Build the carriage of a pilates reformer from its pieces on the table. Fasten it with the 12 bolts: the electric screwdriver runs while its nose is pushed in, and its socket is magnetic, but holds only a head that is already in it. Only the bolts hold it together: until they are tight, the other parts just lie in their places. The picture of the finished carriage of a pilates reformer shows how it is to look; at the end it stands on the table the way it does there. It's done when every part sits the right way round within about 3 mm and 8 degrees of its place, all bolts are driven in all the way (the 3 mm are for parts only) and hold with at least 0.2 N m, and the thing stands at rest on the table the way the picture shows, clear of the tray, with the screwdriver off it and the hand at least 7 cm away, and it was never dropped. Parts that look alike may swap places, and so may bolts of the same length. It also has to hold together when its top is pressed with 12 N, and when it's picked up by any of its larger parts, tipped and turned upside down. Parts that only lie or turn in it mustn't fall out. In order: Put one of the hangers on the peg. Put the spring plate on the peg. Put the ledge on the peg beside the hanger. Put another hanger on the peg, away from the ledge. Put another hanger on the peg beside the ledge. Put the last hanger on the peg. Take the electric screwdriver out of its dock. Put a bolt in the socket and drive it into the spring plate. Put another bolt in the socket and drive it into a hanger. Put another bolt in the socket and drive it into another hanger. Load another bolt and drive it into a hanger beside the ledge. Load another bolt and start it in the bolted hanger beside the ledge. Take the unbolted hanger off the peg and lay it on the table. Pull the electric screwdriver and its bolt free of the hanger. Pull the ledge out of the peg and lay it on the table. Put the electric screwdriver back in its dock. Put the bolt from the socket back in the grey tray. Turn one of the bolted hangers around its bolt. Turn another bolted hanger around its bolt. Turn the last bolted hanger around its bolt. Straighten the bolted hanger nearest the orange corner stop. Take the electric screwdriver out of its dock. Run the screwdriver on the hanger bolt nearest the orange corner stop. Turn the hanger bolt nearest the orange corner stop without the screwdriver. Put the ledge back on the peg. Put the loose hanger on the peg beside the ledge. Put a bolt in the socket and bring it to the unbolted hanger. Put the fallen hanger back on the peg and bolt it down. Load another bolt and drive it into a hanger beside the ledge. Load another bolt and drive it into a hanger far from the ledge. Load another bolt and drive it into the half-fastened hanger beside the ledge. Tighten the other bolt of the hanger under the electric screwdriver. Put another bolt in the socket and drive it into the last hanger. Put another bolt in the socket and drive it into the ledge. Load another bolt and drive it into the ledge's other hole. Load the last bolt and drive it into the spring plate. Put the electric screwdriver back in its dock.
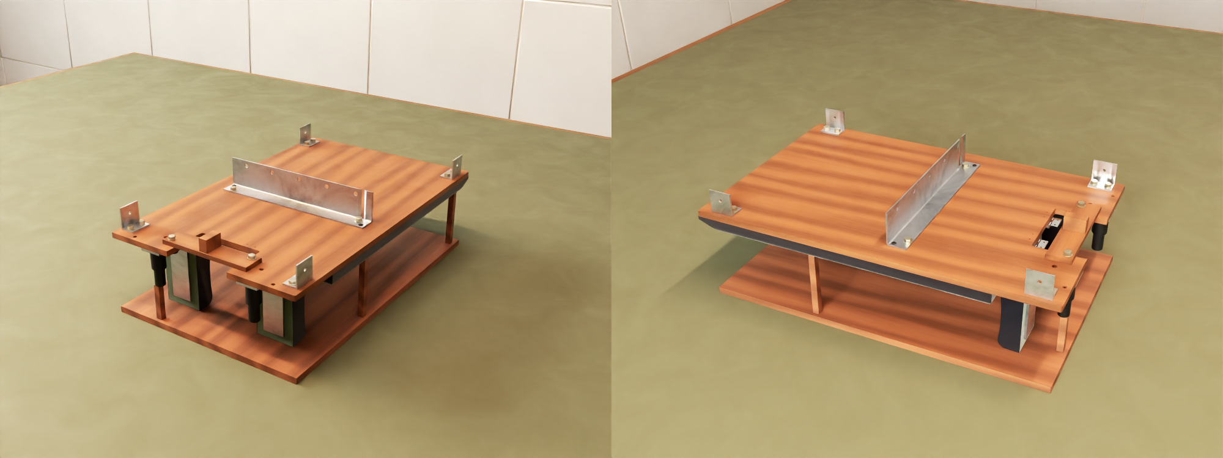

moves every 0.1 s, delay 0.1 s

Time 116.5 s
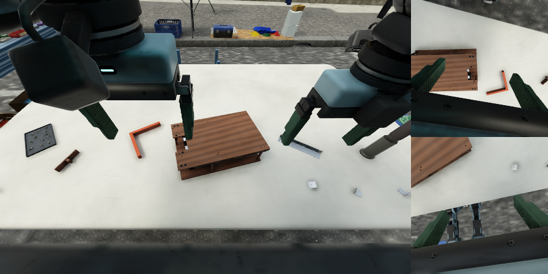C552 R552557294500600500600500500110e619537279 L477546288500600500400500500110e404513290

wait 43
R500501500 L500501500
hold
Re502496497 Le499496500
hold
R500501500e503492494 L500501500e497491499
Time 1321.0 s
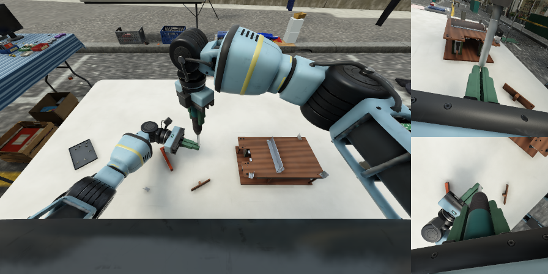C552 R491589335503600502571499429032e559542303 L491628335596515475474500403003e420603276

L500498500
hold
hold
hold
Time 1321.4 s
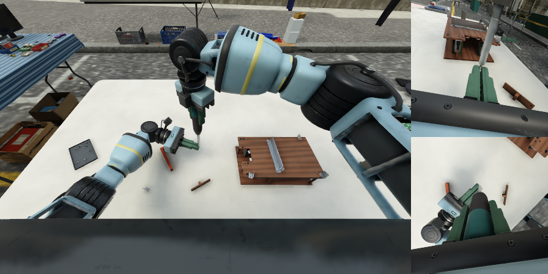C552 R491589335503600502571499429032e559542303 L491628335595515475474500403002e420603276

hold
hold
R500501500
hold
R499500500
R499499500
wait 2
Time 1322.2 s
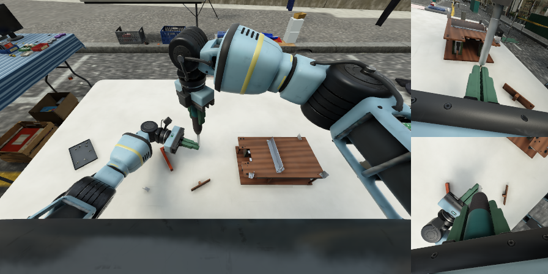C552 R491588335503600502571499429032e559541303 L491628335596515475474500403002e420603276

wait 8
R500499500
R500498500
R500497500
R500497500
R499497500
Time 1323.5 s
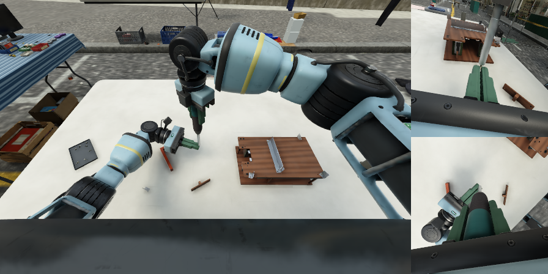C552 R491588335503600502571500429032e560541303 L491628335596515474474500403002e420603276

hold
hold
hold
L501501499
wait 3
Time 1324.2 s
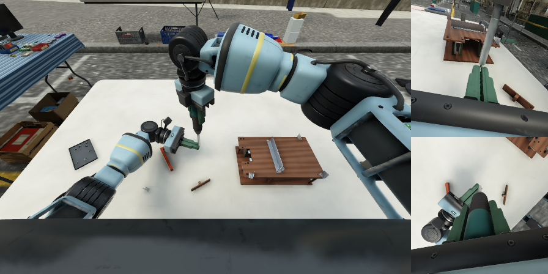C552 R491588335503600502571499429032e559541303 L491628335596514475474500403002e420604276

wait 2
R500497500
R500496500
R500495501
R500496501
hold
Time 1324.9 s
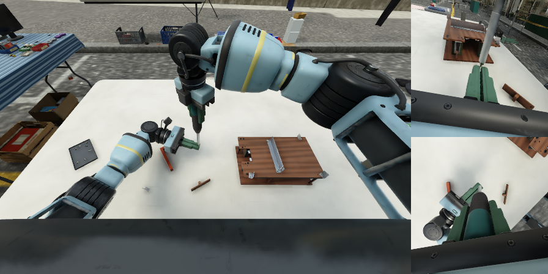C552 R491586335502600502571500429032e560541303 L492628334596515474474500403002e420604276

hold
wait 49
R500498499
R500494499
R500488499
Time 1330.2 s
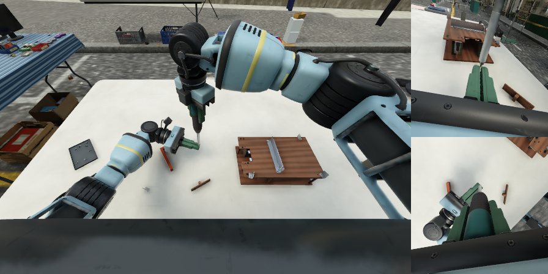C552 R491586335502600502571500429032e560540303 L491628334596515474474500403002e420604276

R505481496
R512478490 L499500500
R524481481 L496500501
R534487473e541487496 L491499502
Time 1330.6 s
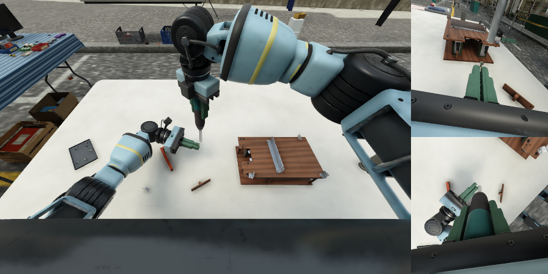C552 R498577329502600503571501429032e566537302 L490628335596515474474500403002e420603276

R540493470e547484492 L483497504502500501500
R540495469 L474497505503501502500
R534495472 L463499505507501504500
R527498478 L456504503510502507500
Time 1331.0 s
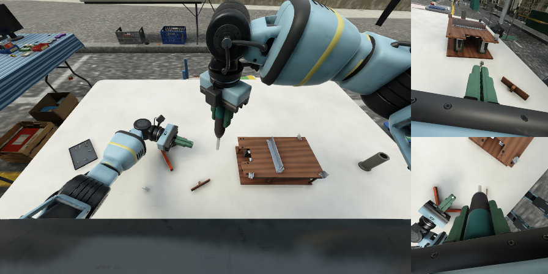C552 R512576318502600503571501429032e585533298 L480627337595519475473505404002e414601276

R517498486 L451504501513503509500
R509498492 L450504500514504510500
R505498496 L451506500515505510500
L452506500516506511500
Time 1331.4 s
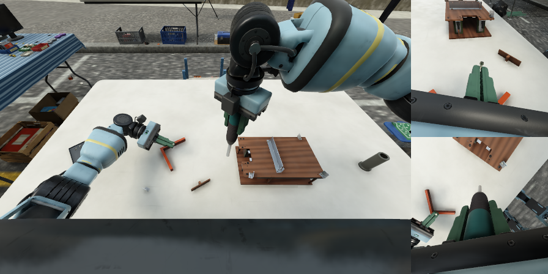C552 R518575314502600502571500429032e591533297 L459630337590537476467520408002e402597274

L452505500517507512500
R500499500 L452505501517508513500
L452505501517509513500
L451505500517509513500e474485494
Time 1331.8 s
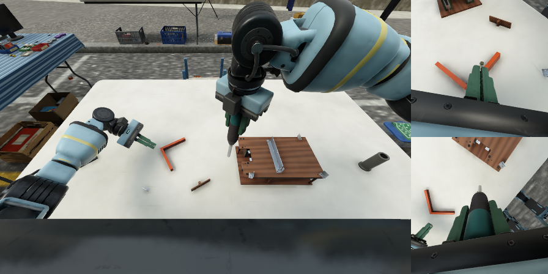C552 R518575314502600502571500429032e591533296 L436632337576561479449536422002e392592272

L451505500516510514500
L452505500516511515500
L452504501515513515500
L452505501514513515500
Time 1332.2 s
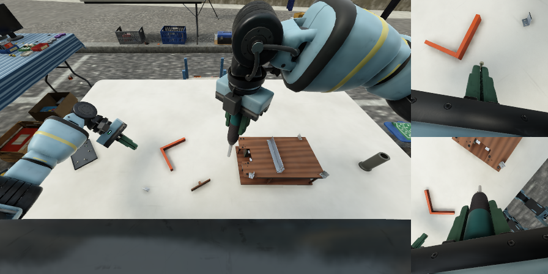C552 R518575314502600502571500429032e591533296 L415634338558580484429540442002e383586269

L451504501513514515500
L451504501512514515500
L450504501511514515500
L450503501510514515500
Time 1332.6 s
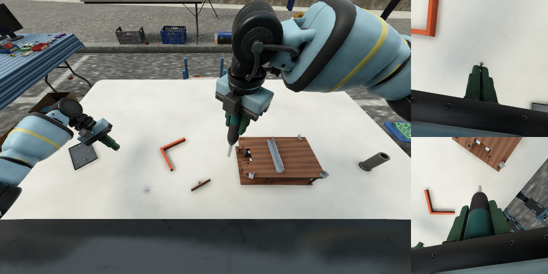C552 R518575314502600502571500429032e591533296 L396636338539592489413532462002e377581267

L449503501509514514500
L449503502508514514500
L448504502507513514500
L449503502506513513500
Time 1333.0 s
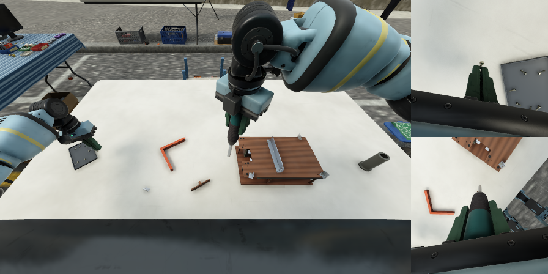C552 R518575314502600502571500429032e591533296 L374637339517598495403516484002e373576265

L450504501505511512500e494490498
L454507501504509510500
L464513500502507507500
L478517500501504505500
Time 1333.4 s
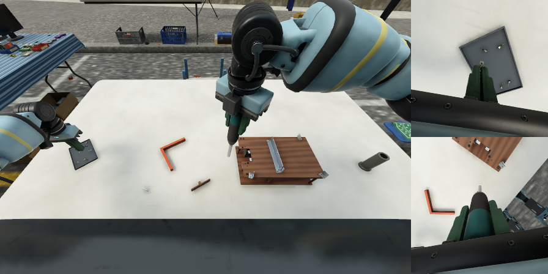C552 R518575314502600502571500429032e591533296 L355640339503600499400503499002e372574266

L490515501
L498510500
L500505500
L500503500
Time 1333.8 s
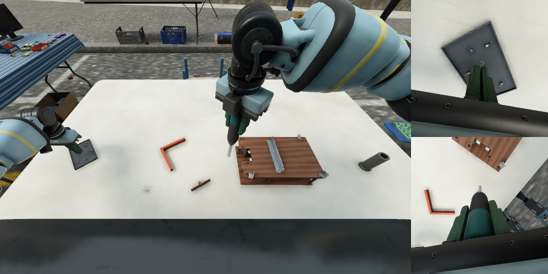C552 R518575314502600502571500429032e591533296 L352645340501600500400501500002e373575267

hold
L501501500
hold
hold
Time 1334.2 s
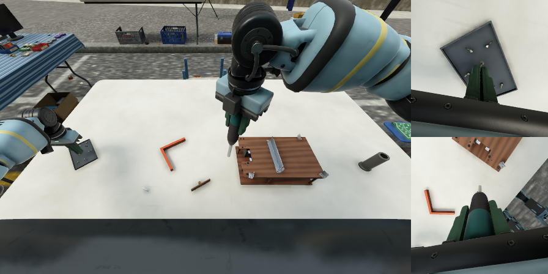C552 R518575314502600502571500429032e591533296 L352646340501600500400501500002e374576267

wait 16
L500502500
L500503500
L501504500
L501505499
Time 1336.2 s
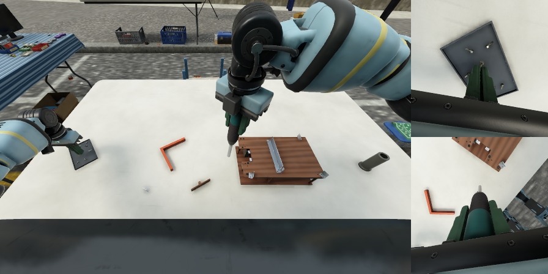C552 R518575314502600502571500429032e591533296 L352647340501600500400501500002e374576267

L501506499
L501506499
L501506499
L500505499
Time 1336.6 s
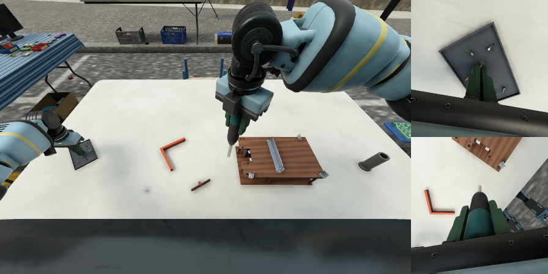C552 R518575314502600502571500429032e591533296 L353649339501600500400501500002e375577267

L500505500
L500504500
hold
L500501500
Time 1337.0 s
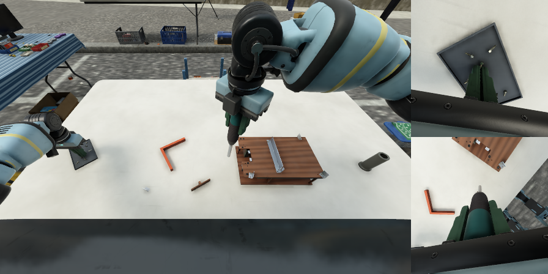C552 R518575314502600502571500429032e591533296 L353651339501600500400501500002e375578268

L500502500
hold
L500502500
hold
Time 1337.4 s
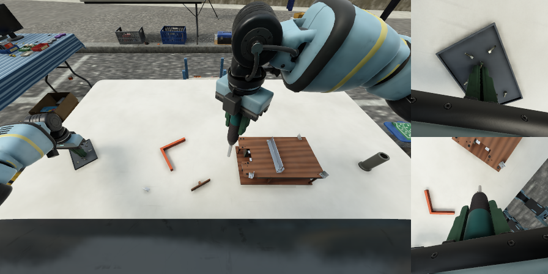C552 R518575314502600502571500429032e591533296 L353651339501600500400501500002e376578268

L500500500
hold
hold
hold
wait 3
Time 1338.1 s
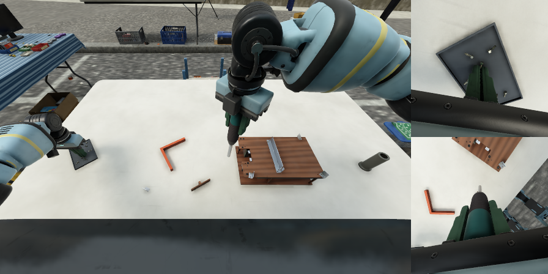C552 R518575314502600502571500429032e591533296 L353651339501600500400501500002e376578268

L500500500500500500514
L500500500500500500507
hold
hold
hold
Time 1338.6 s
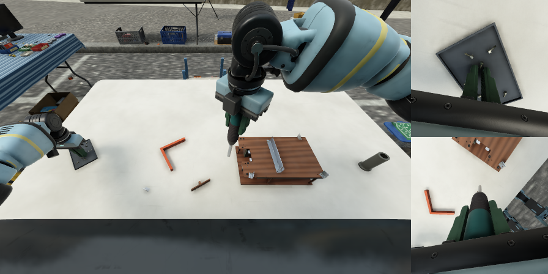C552 R518575314502600502571500429032e591533296 L353651339501600500400501500008e376578268

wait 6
L500498500
L500496500
L500493500
L500491499
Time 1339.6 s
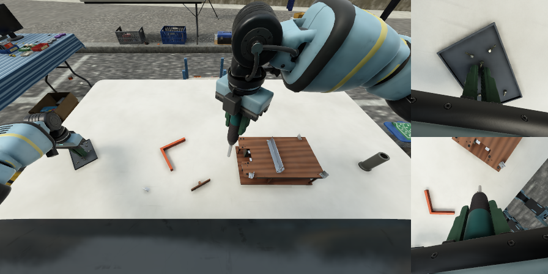C552 R518575314502600502571500429032e591533296 L353649339501600500400501500008e375577267

L499490499
L499490500
L500492500
L501495500
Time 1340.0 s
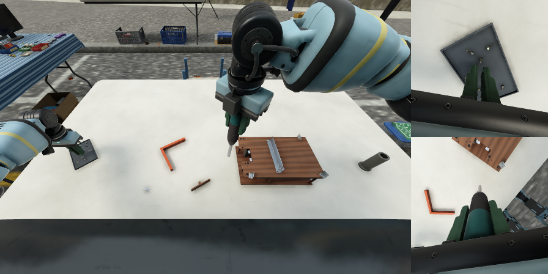C552 R518575314502600502571500429032e591533296 L353645339501600500400501500008e373576266

L500498500
hold
hold
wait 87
L500497500
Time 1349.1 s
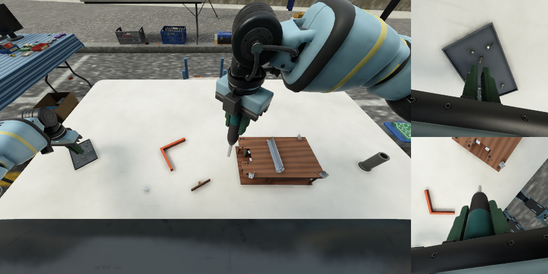C552 R518575314502600502571500429032e591533296 L353645339501600500400501500008e373576266

L500493500
L500486500
L500480500
L500480500
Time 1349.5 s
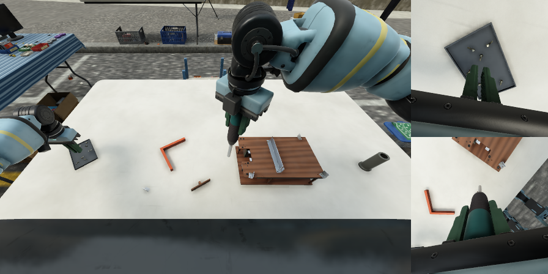C552 R518575314502600502571500429032e591533296 L353638339501600500400501500008e371574265

L501486499
L500492499
L500496500
hold
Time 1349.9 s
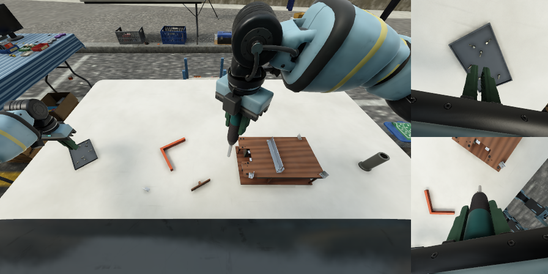C552 R518575314502600502571500429032e591533296 L353635339501600500400501500008e370572264

L500499500
hold
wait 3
B500499500
B500495500
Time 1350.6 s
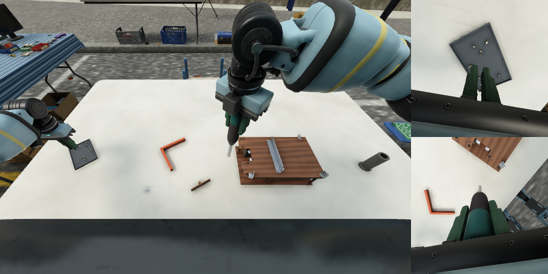C552 R518575314502600502571500429032e591533296 L353635339501600500400501500008e370572264

B500490500
B500485500
B500479500
B500474500
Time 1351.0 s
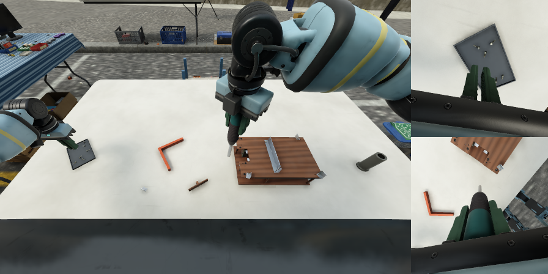C551 R524572314502600502570500428032e598530295 L359632342501600500400501502008e376569267

B500470500
B500468500
B500466501
B500464501
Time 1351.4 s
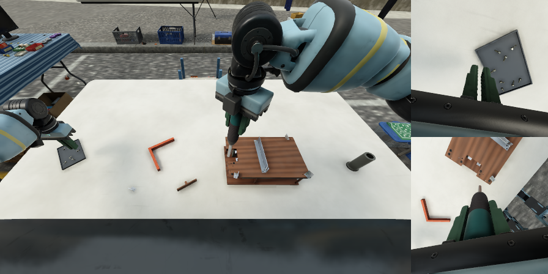C552 R525574316502600502571500430032e599532300 L359634340501600500400501499008e379572265

B500463500
B500464500
B500466500
B500467500
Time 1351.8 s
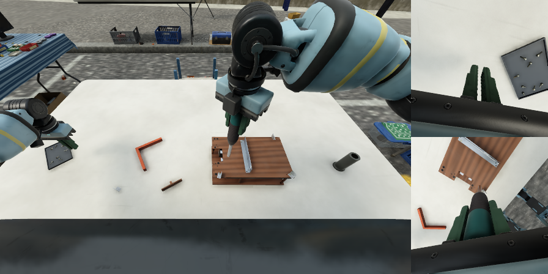C552 R526576316502600502571500429032e598534299 L361636342501600500400501500008e378573267

B500470500
B500474501
B500479500
L499501500 B500484500
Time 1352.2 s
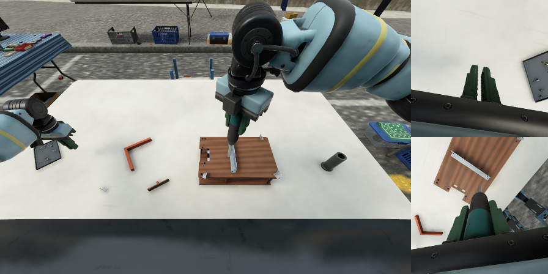C551 R523579316502600502572500430032e596537299 L358639339500600500400500499008e376576264

B500489500
B500494500
hold
hold
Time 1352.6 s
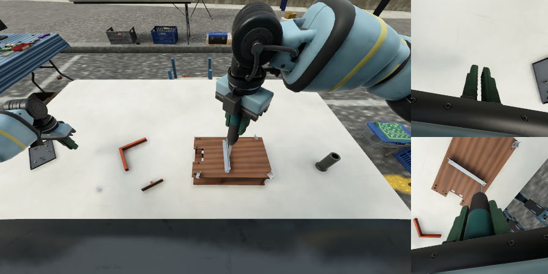C552 R519578315502600502571500430032e592536299 L354637339501600500400501499008e372575265

hold
hold
hold
hold
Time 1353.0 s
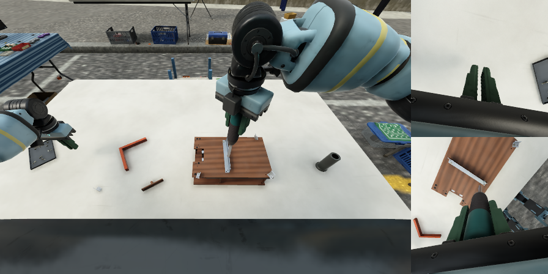C552 R519578315502600502571500430032e592536299 L354638339501600500400501499008e372575265

hold
hold
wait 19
R500497500 L502499499
R500493500 L505498497
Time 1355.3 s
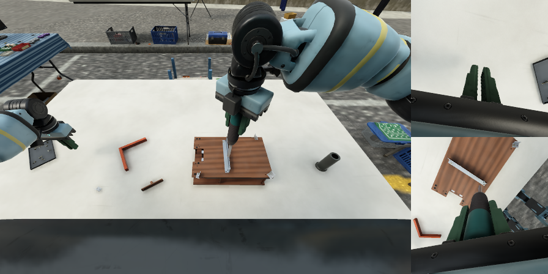C552 R519577315502600502571500430032e592535299 L354637339501600500400501499008e372575264

R503488500500501500500 L511496494
R511484500500503500500e509483493 L518494490
R522486501500507500500e520481488 L526490486
R534492502500512500500 L535487481
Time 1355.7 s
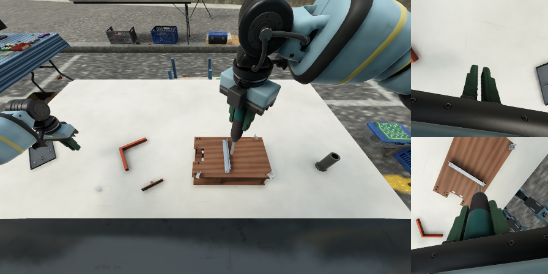C552 R524572316502600503568500426032e596530296 L362635336500600500400500499008e368575258

R543500503500517501500 L541487478
R546502504500520501500 L543484478
R545505504500522500500 L544484477
R544505504500524500500e531503477 L544484477
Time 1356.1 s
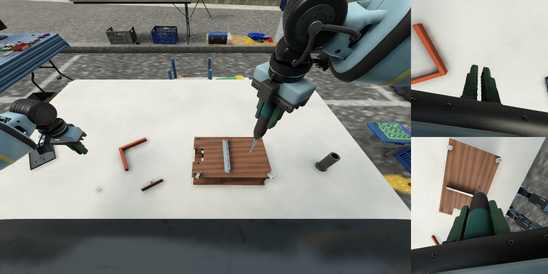C552 R545574318502600502540501408032e611532287 L382627325500600500400500499008e363573250

R543503504500525500500 L544484477
R543503503499526500500 L545484477
R542504503499526500500 L544483478
R541505503500527500500 L544484478
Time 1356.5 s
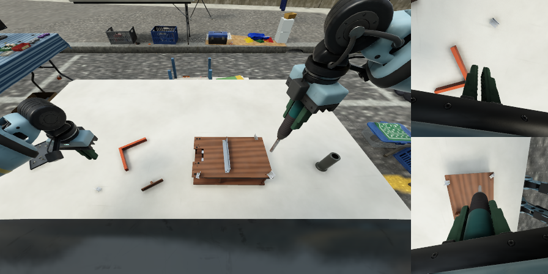C552 R563576319502600500502500400032e623534277 L401620315500600500400500499008e362572248

R541504504500527500500 L544485478e503501507
R541504504500527500500 L543485478
R541504504500527500500 L538486481
R540504504500527500500e514502479 L531489484
